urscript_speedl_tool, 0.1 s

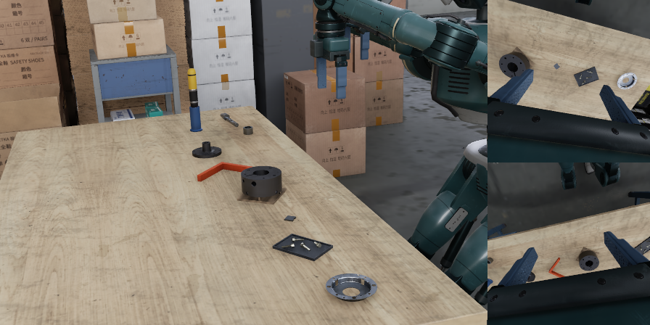R 292 295 1751, 0 100 0, 24 0 -97, 110. L 186 325 1447, 0 100 0, 24 0 -97, 110. Base. Camera 660, -2 32 95, 100 6 0

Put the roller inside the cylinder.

speedl(in_tool([0.000, 0.000, 0.000, 0.00, 0.00, 0.00]), a=5) # right
rq_move(0) # right
speedl(in_tool([0.000, 0.000, 0.000, 0.00, 0.00, 0.00]), a=5) # left
rq_move(0) # left
set_base([0.087, -0.109, 0.00])
